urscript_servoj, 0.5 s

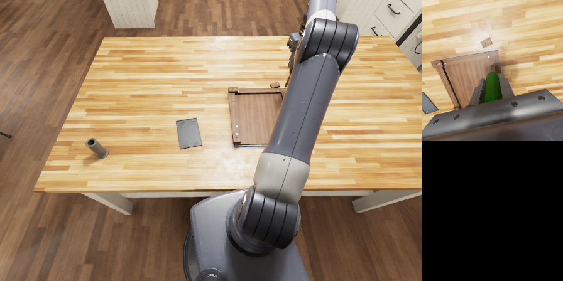R joints 33 59 35 0 86 -29, 592 -342 959, 0 0 -100, -6 -100 0, 30. Torso joints 471. Base. Camera 8 137 1481, 50 -11 -86, -22 -98 0
servoj([0.5706, 1.0367, 0.6030, -0.0057, 1.5014, -0.5099])
rq_move(186)
set_torso([0.471])
set_base([0.000, 0.000, 0.0000])

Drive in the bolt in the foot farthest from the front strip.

servoj([0.5035, 0.7826, 1.0589, -0.0142, 1.2993, -0.4411])
rq_move(255)
